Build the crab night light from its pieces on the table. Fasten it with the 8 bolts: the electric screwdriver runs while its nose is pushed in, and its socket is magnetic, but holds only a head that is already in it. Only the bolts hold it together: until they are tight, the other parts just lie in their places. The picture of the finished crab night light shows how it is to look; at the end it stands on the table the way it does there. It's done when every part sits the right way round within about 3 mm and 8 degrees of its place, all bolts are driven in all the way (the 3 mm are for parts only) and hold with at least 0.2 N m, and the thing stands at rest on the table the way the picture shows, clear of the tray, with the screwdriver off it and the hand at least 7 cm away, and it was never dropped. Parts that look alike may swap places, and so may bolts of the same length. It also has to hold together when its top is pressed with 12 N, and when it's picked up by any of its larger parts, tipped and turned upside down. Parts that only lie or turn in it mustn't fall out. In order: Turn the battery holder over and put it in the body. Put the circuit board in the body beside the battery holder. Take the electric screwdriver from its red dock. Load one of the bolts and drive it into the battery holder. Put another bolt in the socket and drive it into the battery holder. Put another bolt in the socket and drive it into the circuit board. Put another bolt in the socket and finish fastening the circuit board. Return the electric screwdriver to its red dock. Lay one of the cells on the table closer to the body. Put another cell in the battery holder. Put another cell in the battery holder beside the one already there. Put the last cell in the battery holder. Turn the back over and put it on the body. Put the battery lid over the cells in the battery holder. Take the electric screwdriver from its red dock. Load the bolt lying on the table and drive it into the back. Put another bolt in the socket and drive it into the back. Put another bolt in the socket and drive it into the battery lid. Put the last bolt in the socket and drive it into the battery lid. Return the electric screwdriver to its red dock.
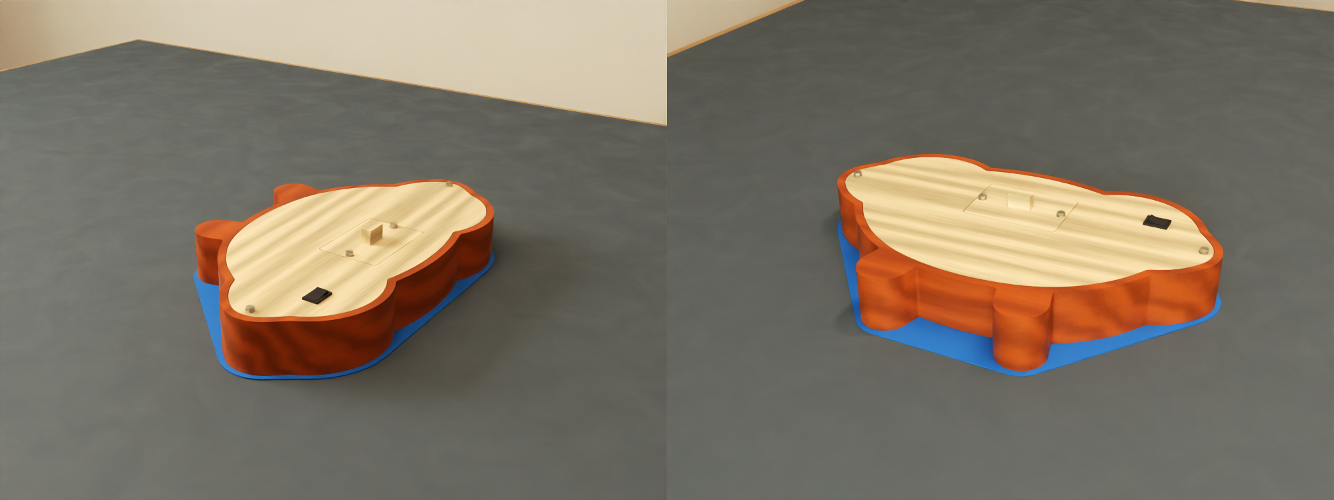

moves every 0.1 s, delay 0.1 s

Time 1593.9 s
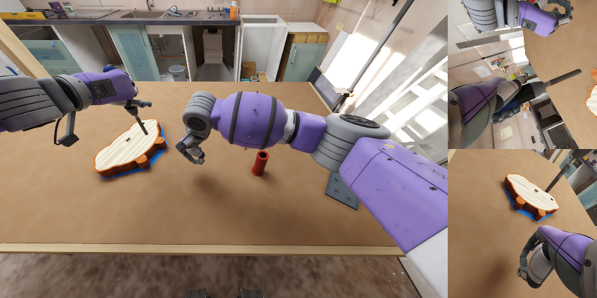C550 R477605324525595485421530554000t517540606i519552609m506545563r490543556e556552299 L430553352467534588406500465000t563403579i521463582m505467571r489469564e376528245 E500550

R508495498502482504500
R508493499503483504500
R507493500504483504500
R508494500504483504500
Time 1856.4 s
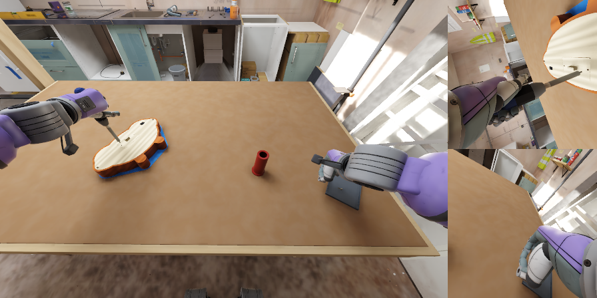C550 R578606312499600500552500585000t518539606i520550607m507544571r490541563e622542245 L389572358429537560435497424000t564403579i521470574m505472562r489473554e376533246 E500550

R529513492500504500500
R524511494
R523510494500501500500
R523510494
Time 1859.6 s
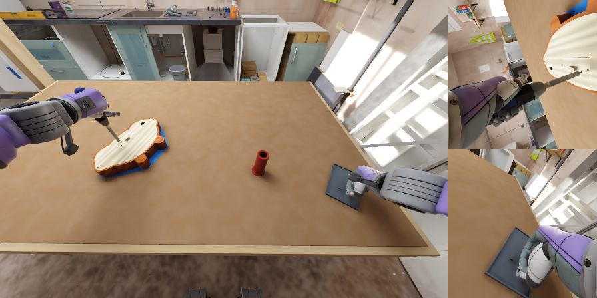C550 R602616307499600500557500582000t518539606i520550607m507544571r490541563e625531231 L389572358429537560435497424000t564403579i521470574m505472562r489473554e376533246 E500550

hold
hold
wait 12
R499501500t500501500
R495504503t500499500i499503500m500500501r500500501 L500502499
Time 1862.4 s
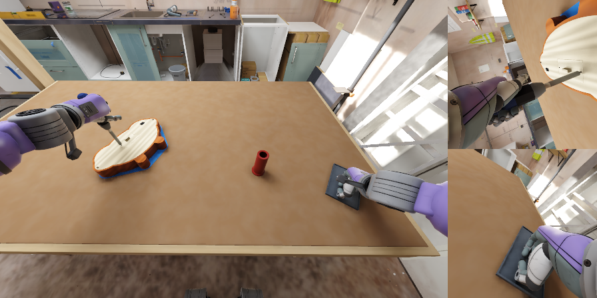C550 R599622309499600500556500583003t518534606i518560607m506544574r490541566e625537235 L389575357429537560435497424000t564403579i521470574m505472562r489473554e376534246 E500550

hold
hold
hold
L500500500
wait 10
Rt500501500i500499500
Rt500505500i500496500
hold
Ri500495500
Ri501495500
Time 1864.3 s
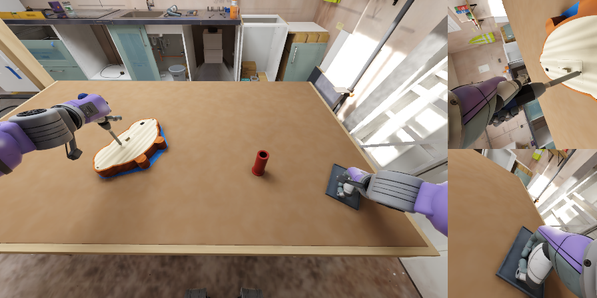C550 R599622309499600500556500583000t518537606i519557608m506544574r490541566e625537235 L389576357429537560435497424000t564403579i521470574m505472562r489473554e376534246 E500550

Rt500501500
Rt500501500i501496500
Rt500503500
Rt500504500i500498500
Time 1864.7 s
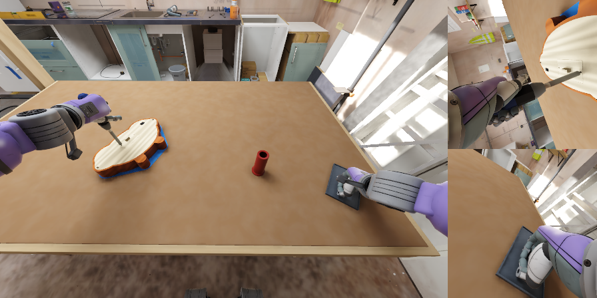C550 R599622309499600500556500583000t518539606i519553608m506544574r490541566e625537235 L389576357429537560435497424000t564403579i521470574m505472562r489473554e376534246 E500550

Rt500500499i500499499
Rt500501498i500497498m500500498r500500498
Rm501500497r500500497
Rt500503499i500496498
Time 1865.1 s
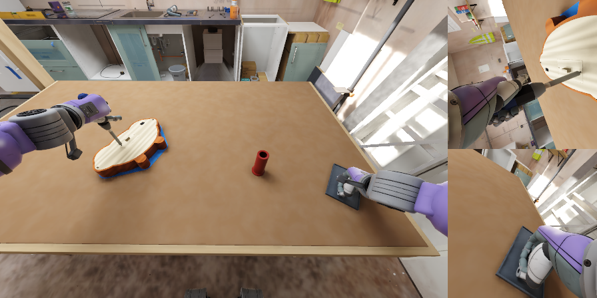C550 R599622309499600500556500583000t518539606i519552608m506544573r490541565e625537235 L389576357429537560435497424000t564403579i521470574m505472562r489473554e376534246 E500550

Rm500500497r500500497
Rm500500497
Rm500500497r500501498
Rr500501498
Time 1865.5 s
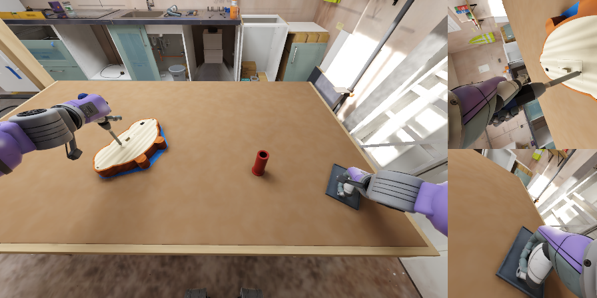C550 R599621309499600500556500583000t517539606i519552608m506544569r490541561e625537235 L389576357429537560435497424000t564403579i521470574m505472562r489473554e376534246 E500550

hold
Rm500500499
hold
R500500500
R500499500
R500497500
R501496500
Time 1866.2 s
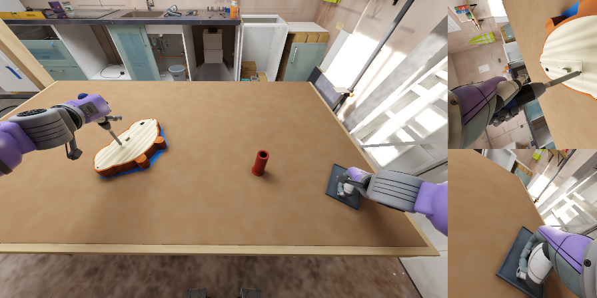C550 R599621309499600500556500583000t517539606i519552608m507544567r490542560e625537235 L389576357429537560435497424000t564403579i521470574m505472562r489473554e376534246 E500550

R501496500
hold
R500499500
hold
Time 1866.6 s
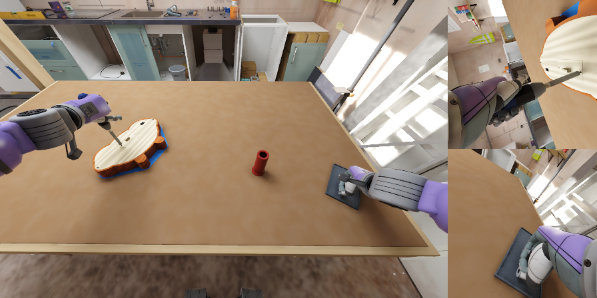C550 R599620309499600500556500583000t517539606i519552608m507544567r490542560e625536234 L389576357429537560435497424000t564403579i521470574m505472562r489473554e376534246 E500550

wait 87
Rt499503499
hold
hold
Ri501496497
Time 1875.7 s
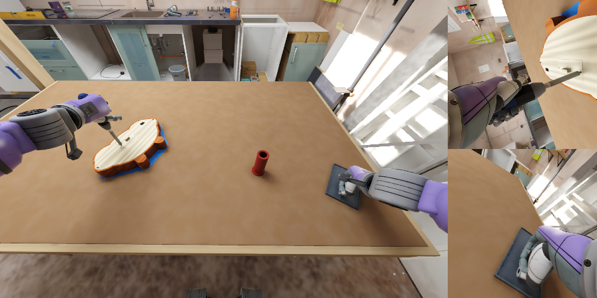C550 R599620309499600500556500583000t517539606i519552608m507544567r490542560e625536234 L389576357429537560435497424000t564403579i521470574m505472562r489473554e376534246 E500550

Rt500502499
hold
hold
hold
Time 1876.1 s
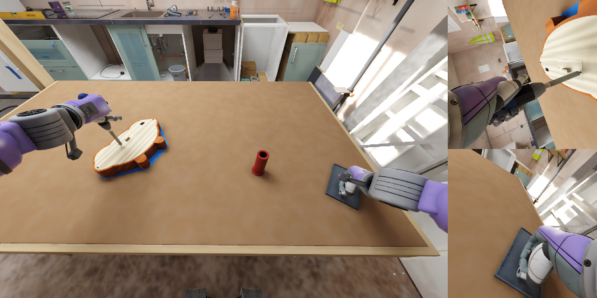C550 R599620309499600500556500583000t517539606i519552608m507544567r490542560e625536234 L389576357429537560435497424000t564403579i521470574m505472562r489473554e376534246 E500550

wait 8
Rt501502499
hold
hold
hold
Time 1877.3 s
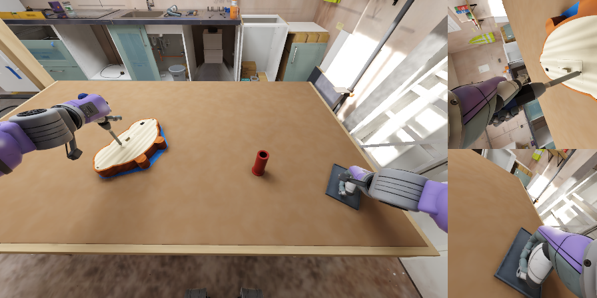C550 R599620309499600500556500583000t517539606i519552608m507544567r490542560e625536234 L389576357429537560435497424000t564403579i521470574m505472562r489473554e376534246 E500550

hold
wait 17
Rt500503499
hold
hold
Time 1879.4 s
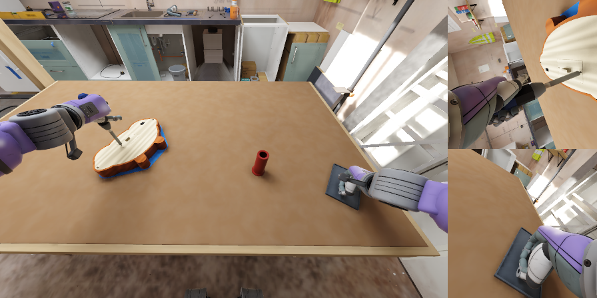C550 R599620309499600500556500583000t517539606i519552608m507544567r490542560e625536234 L389576357429537560435497424000t564403579i521470574m505472562r489473554e376534246 E500550

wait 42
Rt501503499
hold
hold
hold
hold
